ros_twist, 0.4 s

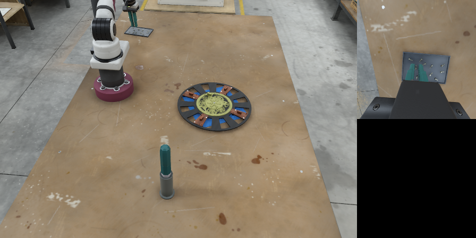R -29 570 799, 3 17 -98, 98 -19 0, 10. Camera 385 -996 1563, -7 72 -69, 100 10 0

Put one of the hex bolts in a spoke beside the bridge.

twist: {linear: {x: -0.001, y: -0.011, z: -0.007}, angular: {x: 0.00, y: 0.00, z: 0.00}}
gripper: {position: 0.010}
